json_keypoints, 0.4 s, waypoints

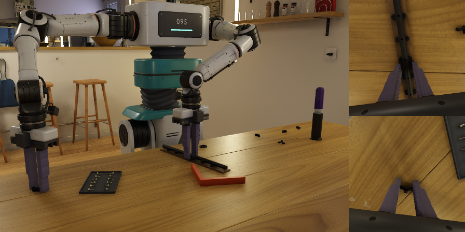R 362 -595 13, 0 1 -100, 85 53 0, 29. L 370 -102 20, 0 0 -100, -17 98 0, 26. Base. Camera 1261 -707 379, -84 51 -20, 52 86 0
{"right": {"points": [362.6, -596.2, 132.7, 341.7, -608.4, 12.7, 382.9, -582.4, 12.8]}, "left": {"points": [370.3, -102.5, 139.7, 366.0, -79.4, 19.8, 374.0, -124.7, 19.6]}, "base": [0.0, 0.0, 0.000]}

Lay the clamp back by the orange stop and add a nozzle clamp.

{"right": {"points": [363.2, -583.6, 167.7, 355.0, -589.8, 47.7, 372.4, -578.5, 47.8]}, "left": {"points": [371.4, -101.6, 157.3, 367.0, -78.5, 37.4, 374.6, -123.8, 37.2]}, "base": [0.1, 0.1, 0.001]}
